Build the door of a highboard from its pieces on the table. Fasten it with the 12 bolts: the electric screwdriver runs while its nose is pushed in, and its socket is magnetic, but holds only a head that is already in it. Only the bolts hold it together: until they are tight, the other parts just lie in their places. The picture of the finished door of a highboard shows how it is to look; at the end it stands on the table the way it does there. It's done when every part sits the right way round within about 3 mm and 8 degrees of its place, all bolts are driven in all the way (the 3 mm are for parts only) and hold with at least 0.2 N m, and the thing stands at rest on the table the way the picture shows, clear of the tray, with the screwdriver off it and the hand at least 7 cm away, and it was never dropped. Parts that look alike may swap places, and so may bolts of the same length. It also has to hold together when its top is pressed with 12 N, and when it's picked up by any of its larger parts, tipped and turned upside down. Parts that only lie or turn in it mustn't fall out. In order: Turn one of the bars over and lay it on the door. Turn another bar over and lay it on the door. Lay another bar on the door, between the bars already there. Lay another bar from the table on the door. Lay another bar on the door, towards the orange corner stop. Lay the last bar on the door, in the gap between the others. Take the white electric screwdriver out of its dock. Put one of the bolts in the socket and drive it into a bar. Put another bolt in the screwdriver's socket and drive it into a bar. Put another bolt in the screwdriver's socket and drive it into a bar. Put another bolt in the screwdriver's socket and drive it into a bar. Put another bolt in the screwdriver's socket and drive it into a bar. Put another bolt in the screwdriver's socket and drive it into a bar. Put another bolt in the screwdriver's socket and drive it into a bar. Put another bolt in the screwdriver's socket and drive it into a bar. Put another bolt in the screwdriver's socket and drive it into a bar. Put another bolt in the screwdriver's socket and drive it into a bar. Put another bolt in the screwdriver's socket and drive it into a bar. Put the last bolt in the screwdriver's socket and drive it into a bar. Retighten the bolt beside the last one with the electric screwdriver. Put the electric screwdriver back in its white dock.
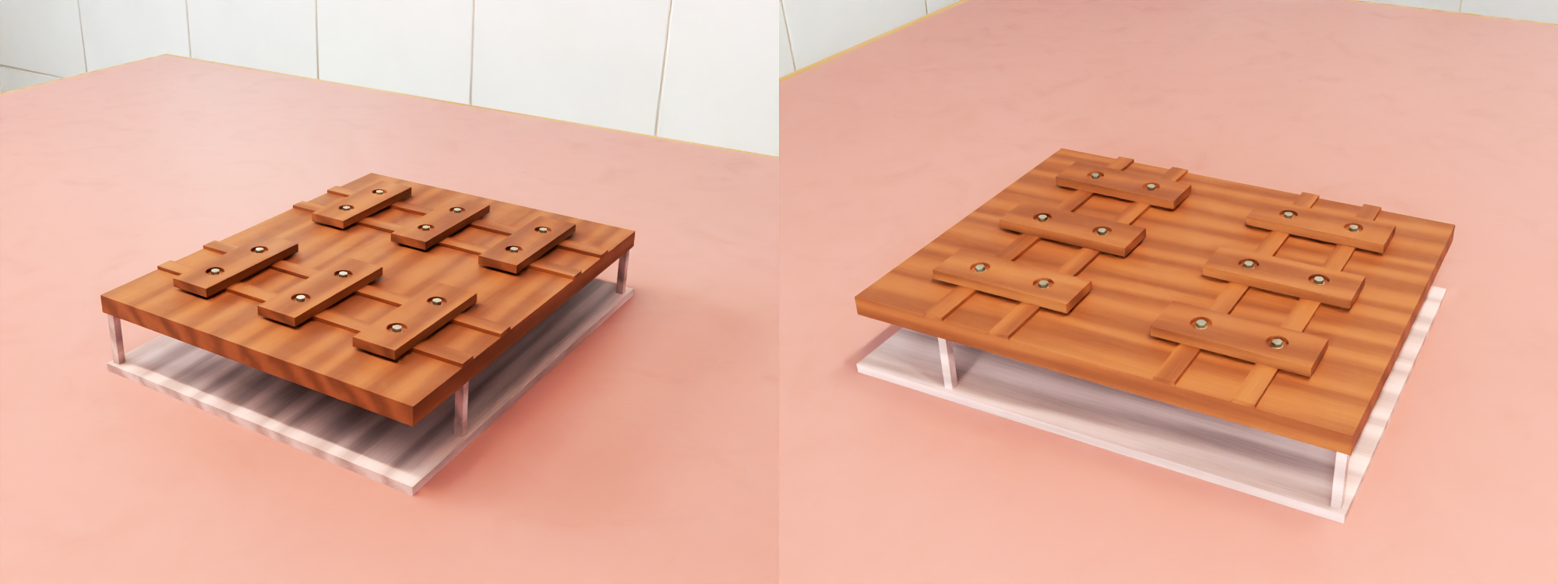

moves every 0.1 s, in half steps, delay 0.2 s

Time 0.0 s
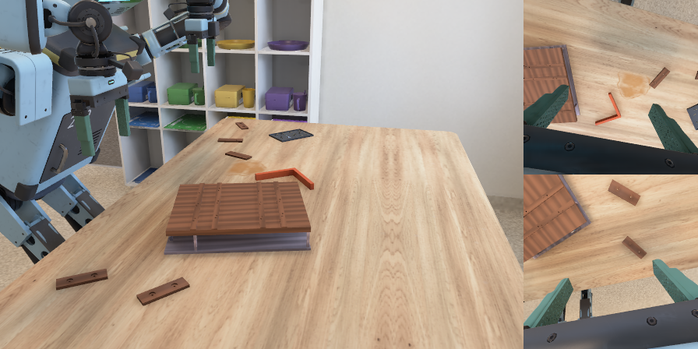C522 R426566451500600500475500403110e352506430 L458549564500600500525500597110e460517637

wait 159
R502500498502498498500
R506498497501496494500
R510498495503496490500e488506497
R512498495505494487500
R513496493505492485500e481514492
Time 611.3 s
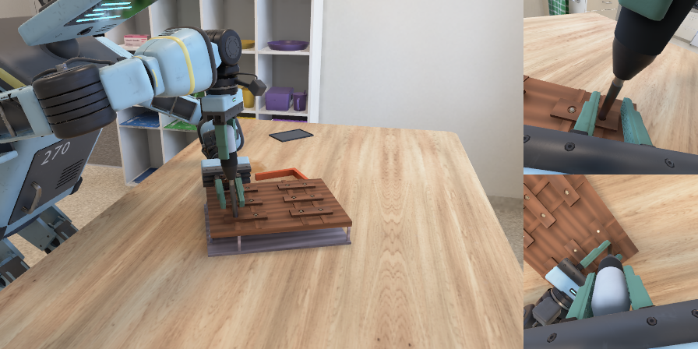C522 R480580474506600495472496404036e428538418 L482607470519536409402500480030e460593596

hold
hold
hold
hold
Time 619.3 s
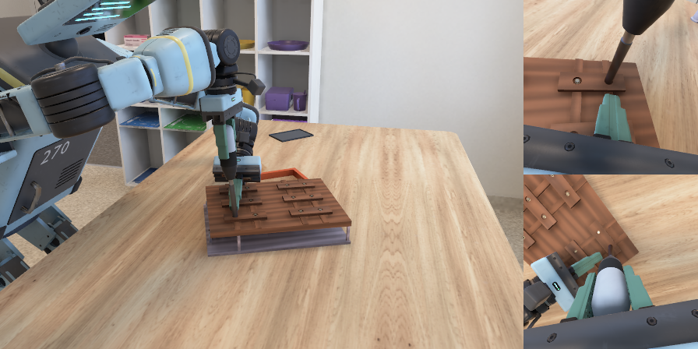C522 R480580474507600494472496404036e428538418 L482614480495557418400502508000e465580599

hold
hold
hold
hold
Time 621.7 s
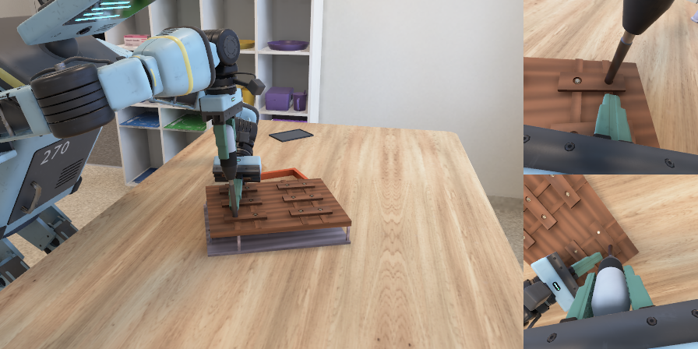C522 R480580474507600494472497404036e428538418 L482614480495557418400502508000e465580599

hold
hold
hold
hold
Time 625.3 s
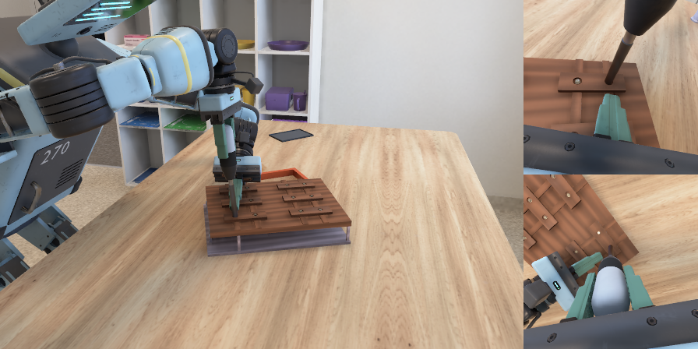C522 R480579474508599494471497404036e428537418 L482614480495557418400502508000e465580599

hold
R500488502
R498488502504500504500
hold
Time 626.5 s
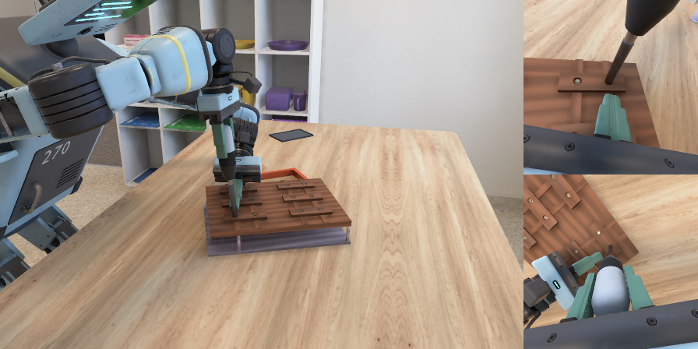C522 R479579474510599494471497404036e427537417 L482614480494557418400501508000e465580599

hold
hold
hold
hold
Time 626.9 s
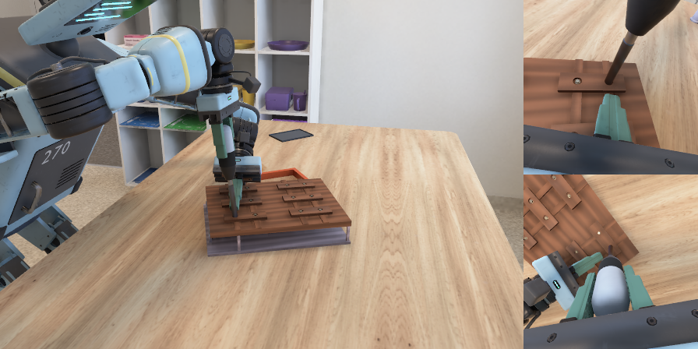C522 R479579474510599494471497404036e427537417 L482614480494557418400501508000e465580599

hold
hold
hold
hold
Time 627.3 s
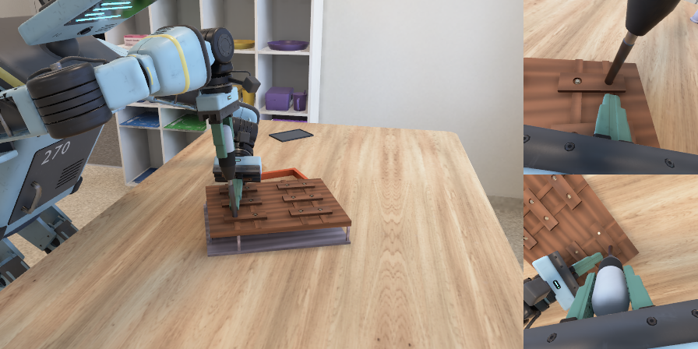C522 R479579474511599494471497404036e427537416 L482614480494557418400501508000e465580599

hold
hold
hold
hold
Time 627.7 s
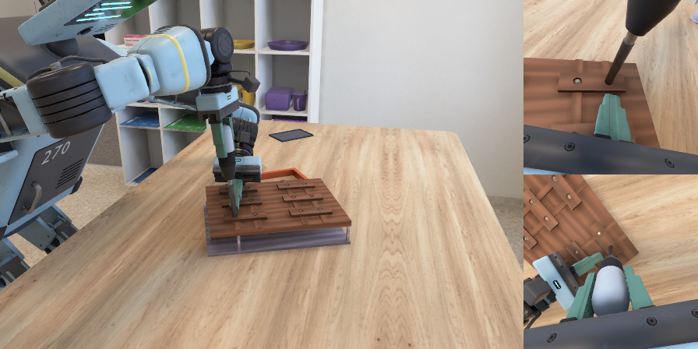C522 R479579474511599494471497404036e427537417 L482614480494557418400501508000e465580599

hold
hold
hold
hold
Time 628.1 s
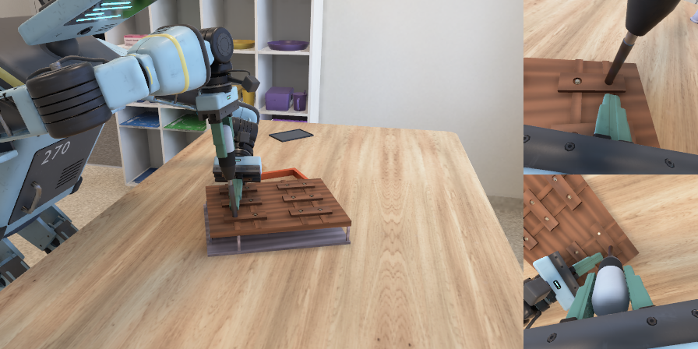C522 R479579474511599494471497404036e427537417 L482614480494557418400501508000e465580599

hold
R494490503
hold
hold
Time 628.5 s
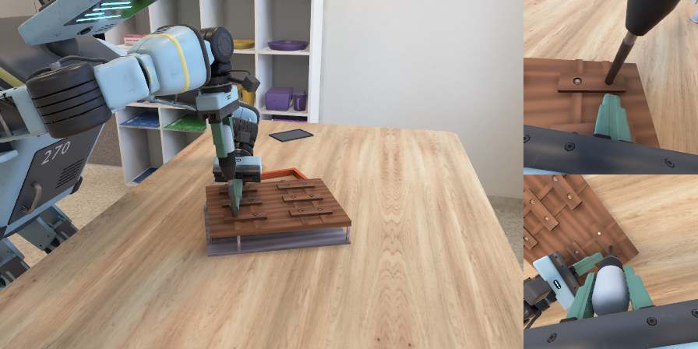C522 R479579474511599494471497404036e427537416 L482614480494557418400501508000e465580599

hold
hold
hold
hold
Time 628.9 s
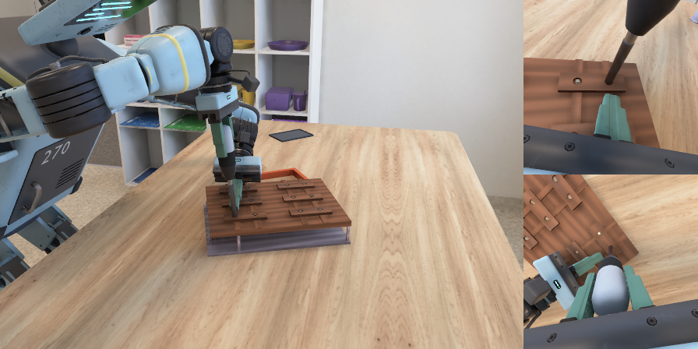C522 R479579474511599494471498404036e427537416 L482614480494557418400501508000e465580599

hold
hold
hold
hold
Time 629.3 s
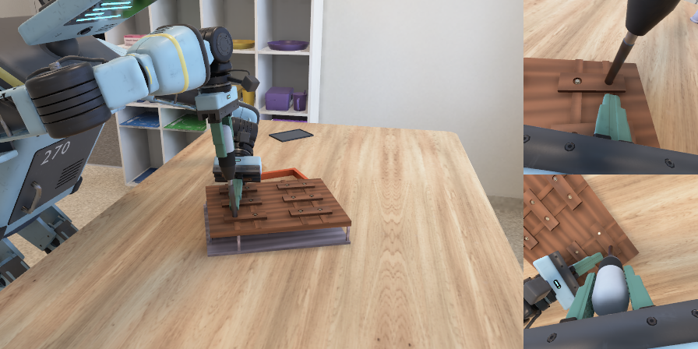C522 R479579474511599494471498404036e427537416 L482614480494557418400501508000e465580599

hold
R498494502
hold
R498498502
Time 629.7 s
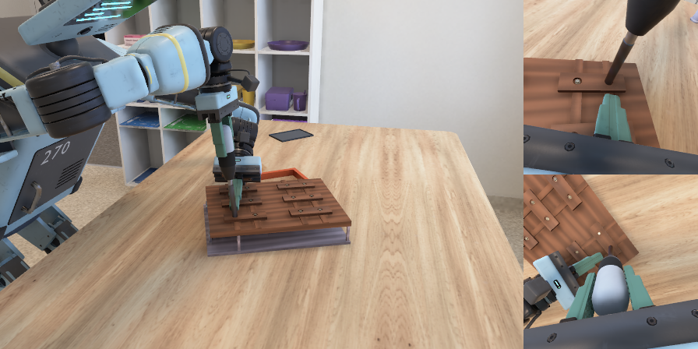C522 R479579474511599494471498404036e427537416 L482614480494557418400501508000e465580599

R498500502504498502500
R500500500
R500502500
hold
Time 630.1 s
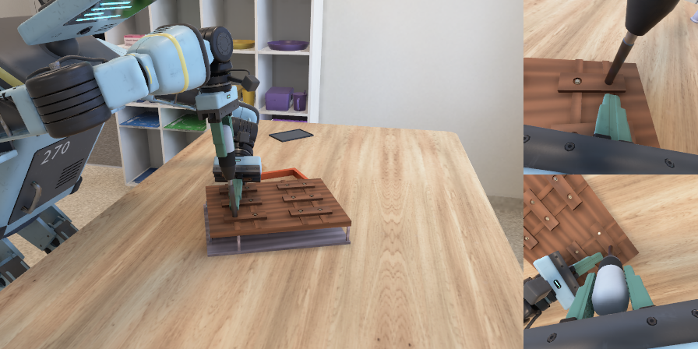C522 R479578474512599494472498404036e427537416 L482614480495557418400502508000e465580599

hold
hold
hold
hold
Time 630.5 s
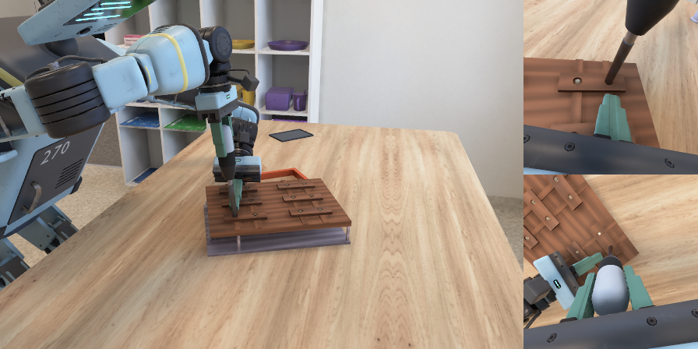C522 R479578474512599494472498404036e427537416 L482614480495557418400502508000e465580599

hold
L498528504
R500504502504500504500 L498520504
L498512504
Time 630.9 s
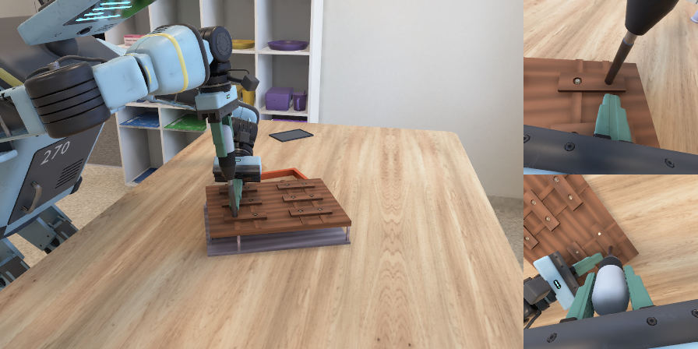C522 R479578474512599494472498404036e427537416 L482614480495557418400502508000e465580599

L498502504
L498492502
L500478500
L506472499
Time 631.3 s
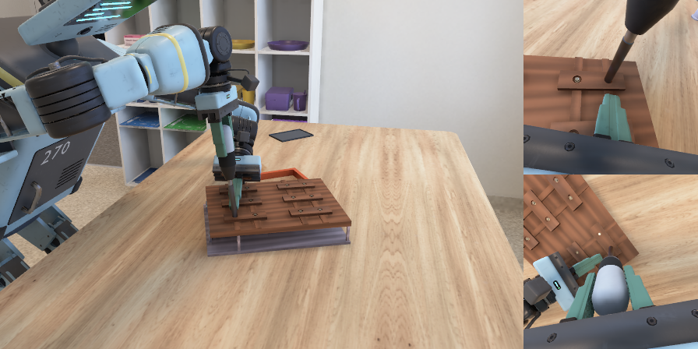C522 R479578474512599494471498404036e427537416 L482614481494560420400500508000e465579599

L516474502
L533482505
L551492507
L561500510
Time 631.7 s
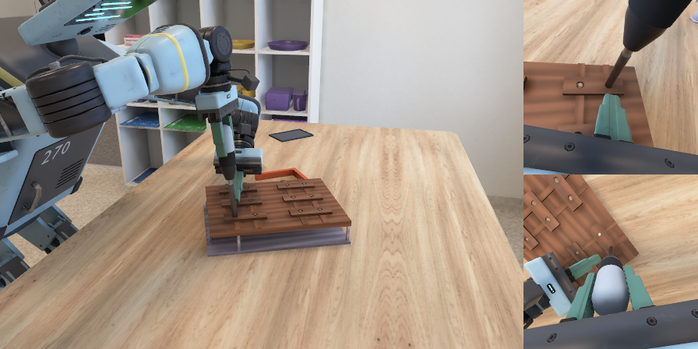C522 R479578474512599494471497404036e427537416 L484609481494560420400501508000e466576599

L565502511
L565502509
L565500509
L565500511
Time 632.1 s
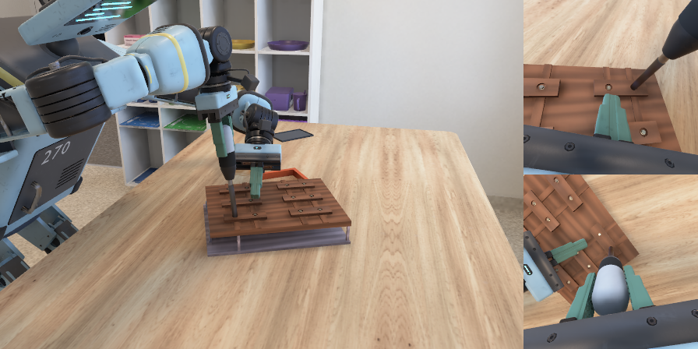C522 R479578474513599494471498404036e427537416 L497608483494560420400500508000e466578595

L567502511
L559502510
L549504509
L533510505
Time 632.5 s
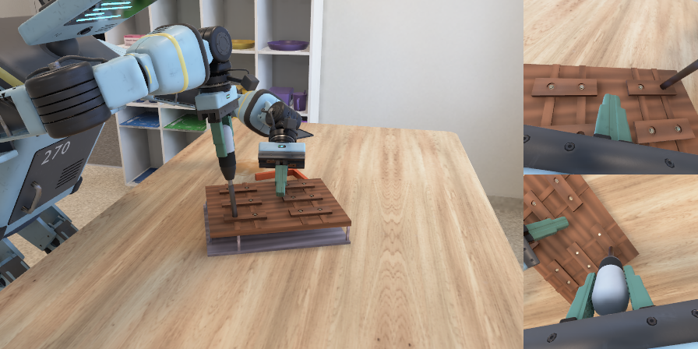C522 R479578474513599494471498404036e427537416 L512608486494560420400500508000e467578589

L514516501
L506520501
L502518502
L500516500
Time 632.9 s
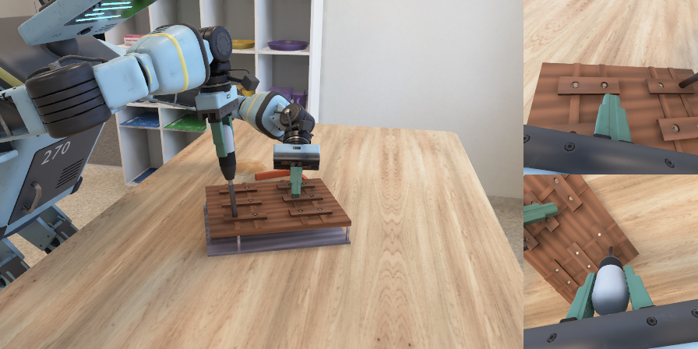C522 R479578474512599494471498404036e427537416 L518611487494560420400500508000e468579586

L500512500
L500510500
L500508500
L500510500
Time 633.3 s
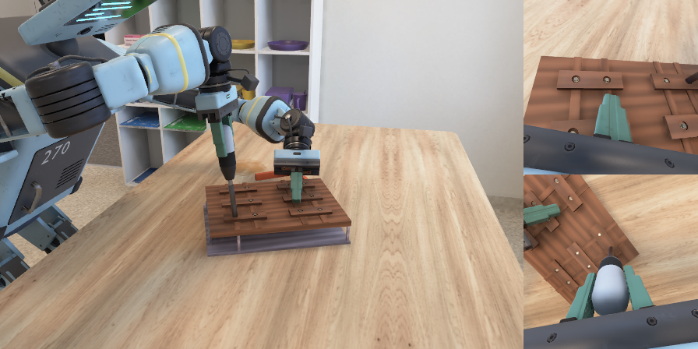C522 R479578474513599494471498404036e427537416 L518614487494560420400500508000e467581586

L500514500
L500520500
L500528500
L500534502
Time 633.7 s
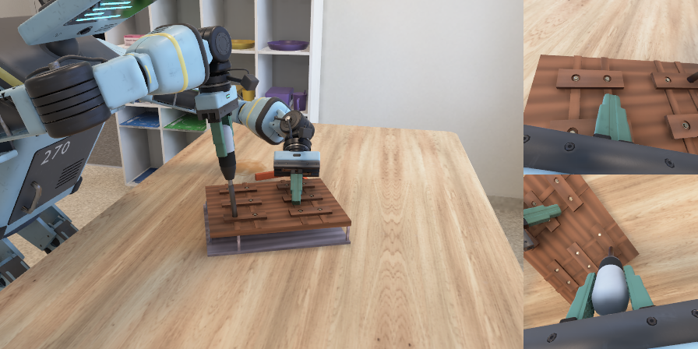C522 R479578474513599494471498404036e427537416 L518614487494559420400501508000e467581586

R500504500 L500540502
L500542502
hold
hold
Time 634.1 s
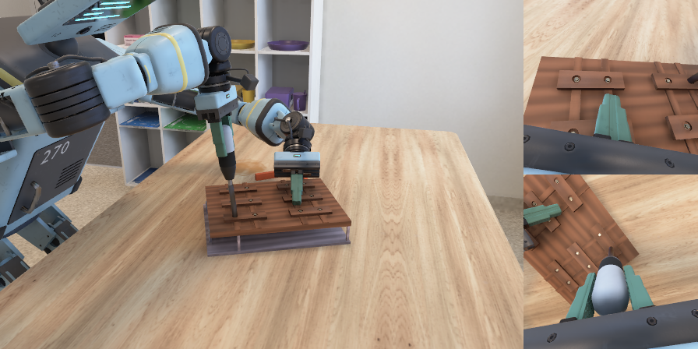C522 R479578474513599494471498404036e427537416 L518614486495557418400502508000e467582586

hold
hold
hold
hold
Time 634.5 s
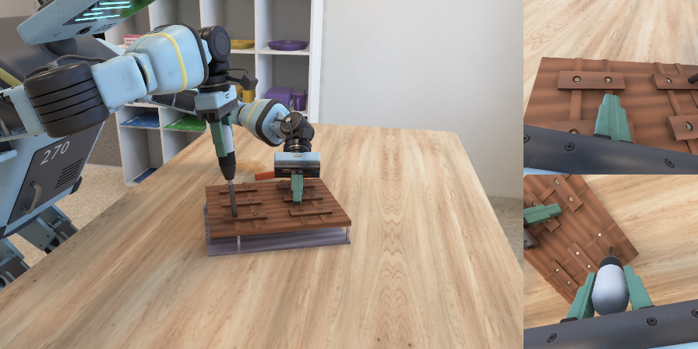C522 R479578474513599494471498404036e427537416 L518614486495557418400502508000e467582586

hold
hold
hold
hold
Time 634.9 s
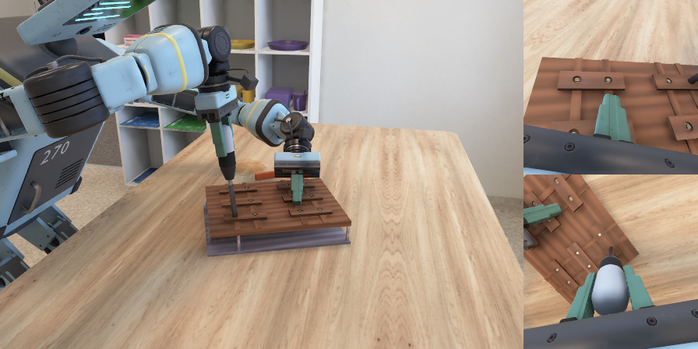C522 R479578474513599494471498404036e427537416 L518614486495557418400502508000e467582586

hold
hold
hold
hold
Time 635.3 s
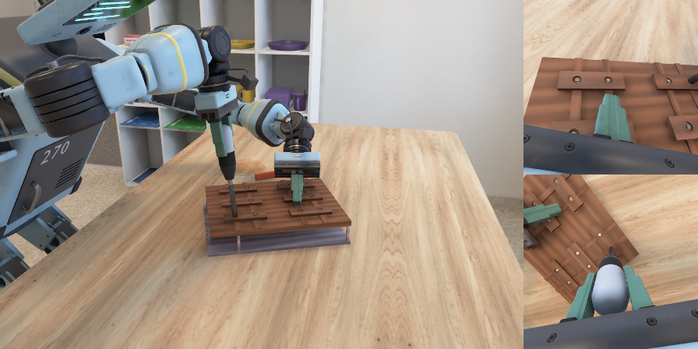C522 R479578474513599494471498404036e427537416 L518614486495557418400502508000e467582586

hold
hold
hold
hold
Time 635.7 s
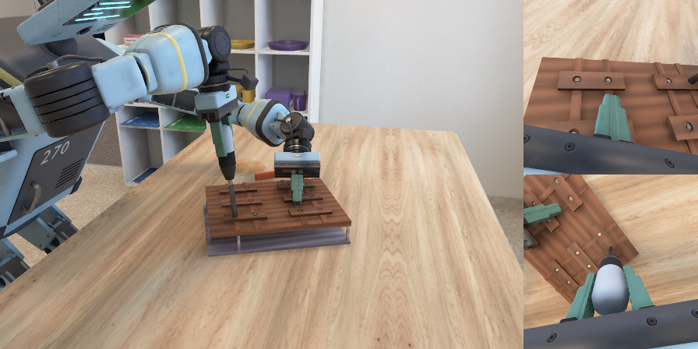C522 R479578474513599494471498404036e427537416 L518614486495557418400502508000e467582586

hold
hold
hold
hold
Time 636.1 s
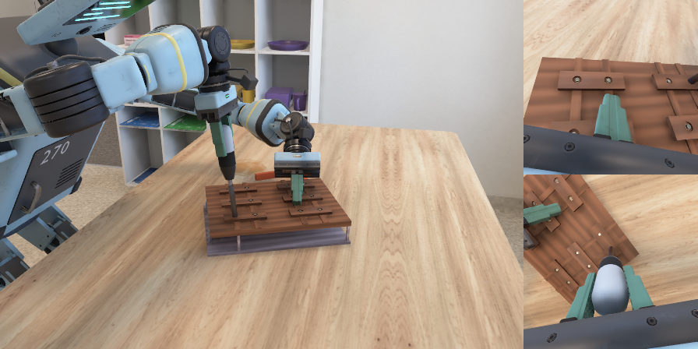C522 R479578474513599494471498404036e427537416 L518614486495557418400502508000e467582586

hold
hold
hold
hold
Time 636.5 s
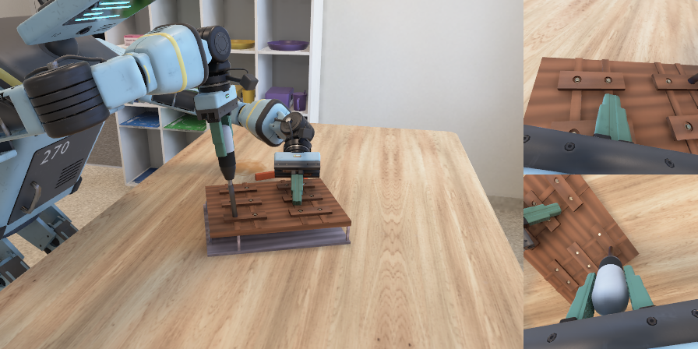C522 R479578474513599494471498404036e427537416 L518614486495557418400502508000e467582586

hold
hold
hold
hold
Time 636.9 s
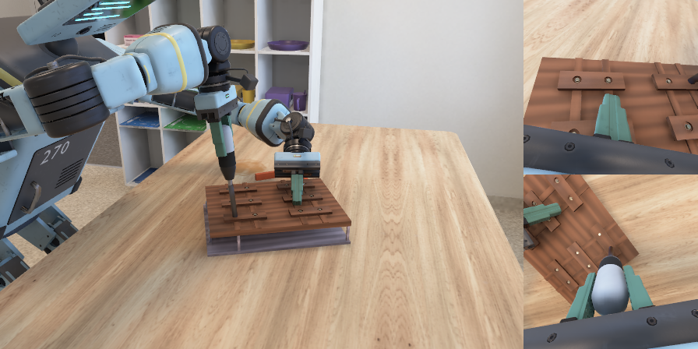C522 R479578474513599494471498404036e427537416 L518614486495557418400502508000e467582586

hold
hold
hold
hold
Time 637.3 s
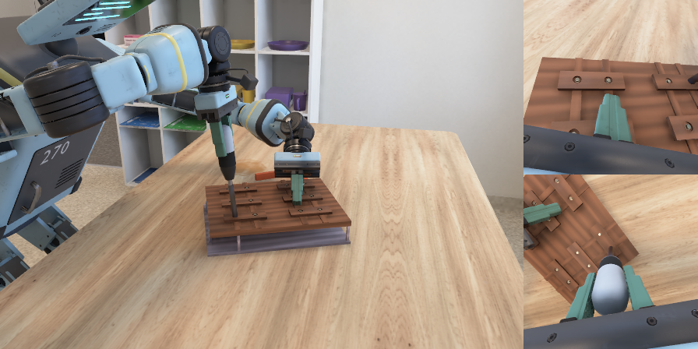C522 R479578474513599494471498404036e427537416 L518614486495557418400502508000e467582586

hold
hold
hold
hold
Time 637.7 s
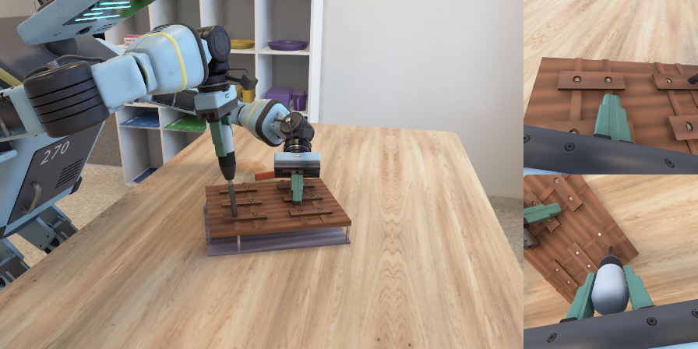C522 R479578474513599494471498404036e427537416 L518614486495557418400502508000e467582586

hold
hold
hold
hold
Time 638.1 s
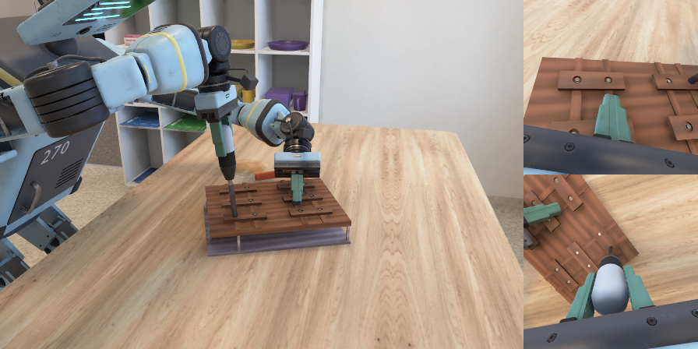C522 R479578474513599494471498404036e427537416 L518614486495557418400502508000e467582586

hold
hold
hold
hold
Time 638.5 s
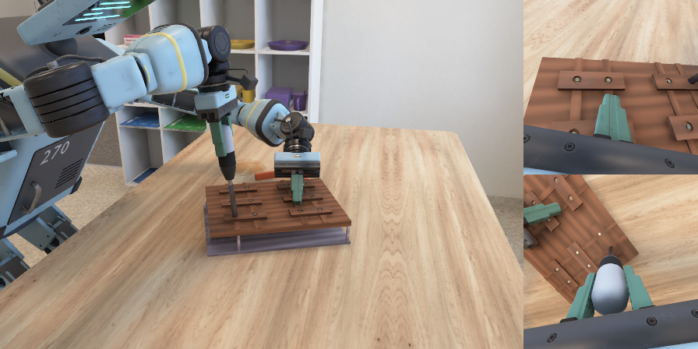C522 R479578474513599494472498404036e427537416 L518614486495557418400502508000e467582586

hold
hold
hold
hold
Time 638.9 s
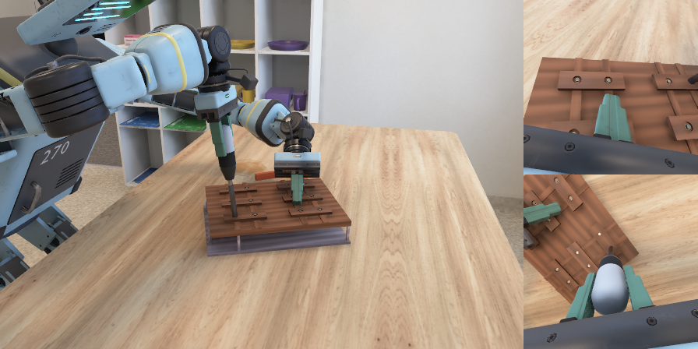C522 R479578474513599494471498404036e427537416 L518614486495557418400502508000e467582586

hold
hold
hold
hold
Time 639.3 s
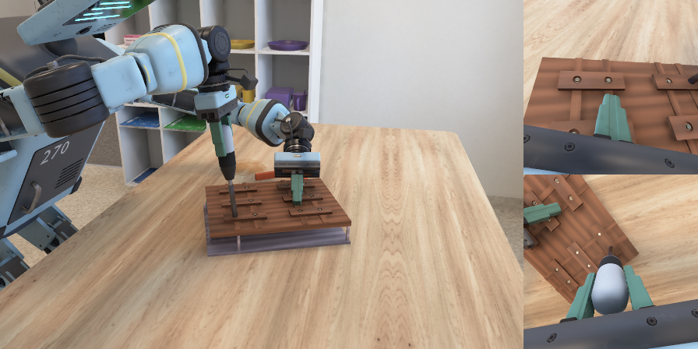C522 R479578474513599494472498404036e427537416 L518614486495557418400502508000e467582586

hold
hold
hold
hold
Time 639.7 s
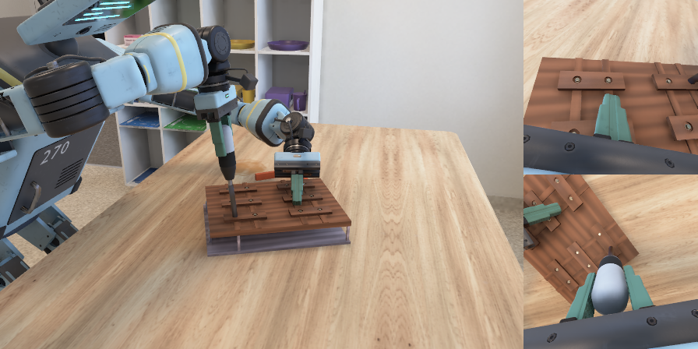C522 R479578474513599494472498404036e427537416 L518614486495557418400502508000e467582586

hold
hold
hold
hold
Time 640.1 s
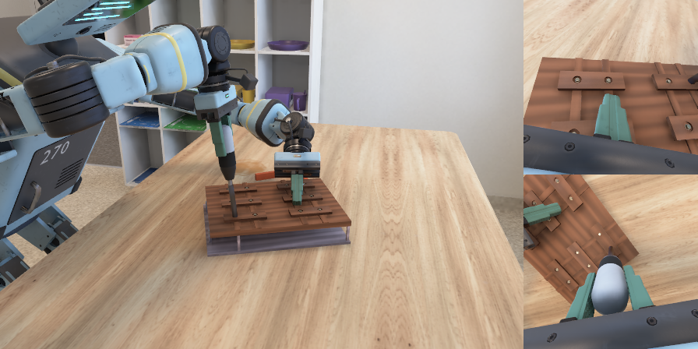C522 R479578474513599494472498404036e427537416 L518614486495557418400502508000e467582586

hold
hold
hold
hold
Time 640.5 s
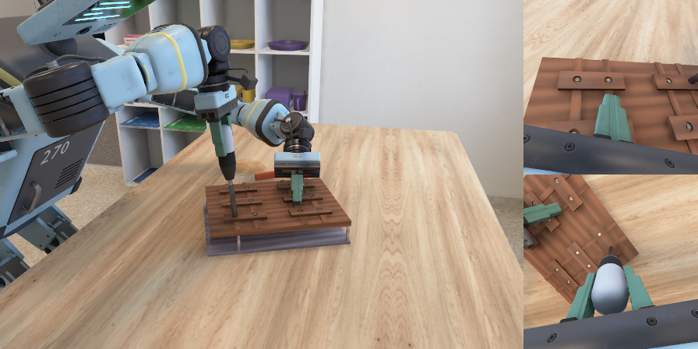C522 R479578474513599494472498404036e427537416 L518614486495557418400502508000e467582586

hold
R502504500505500506500
R502504502504500504500
R500504502
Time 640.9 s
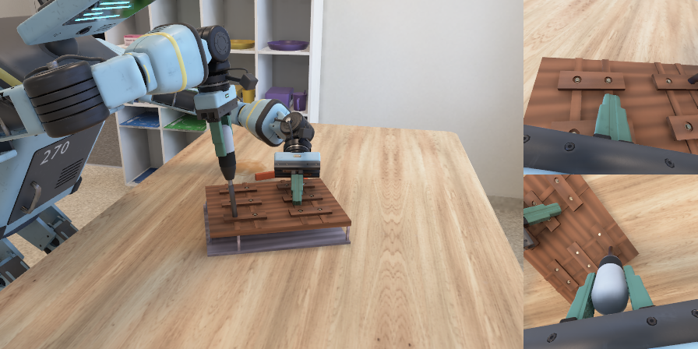C522 R479578474513599494471498404036e427537416 L518614486495557418400502508000e467582586

R500502502502500502500
R500502502502500500500
R500500502502500500500
R498500502502500498500
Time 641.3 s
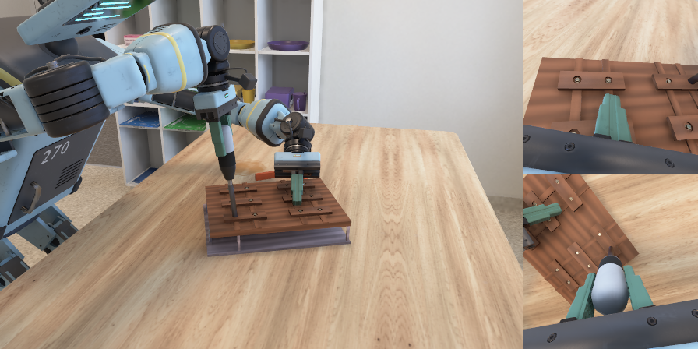C522 R479578474514599493471497404036e427536416 L518614486495557418400502508000e467582586

R498498502500500498500
R498498502500500498500
hold
hold
